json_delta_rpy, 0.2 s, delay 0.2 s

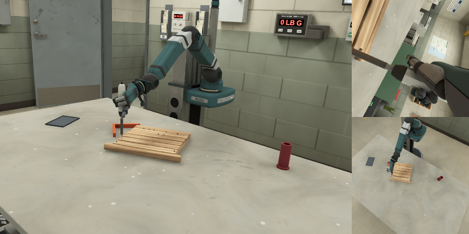R 56 -784 169, -55 -76 -35, 78 -62 11, 0, tips 65 96 79, 21 32 68, 4 34 61. Base. Camera 977 -1580 501, -57 77 -29, 79 60 6

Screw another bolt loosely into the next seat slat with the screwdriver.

{}
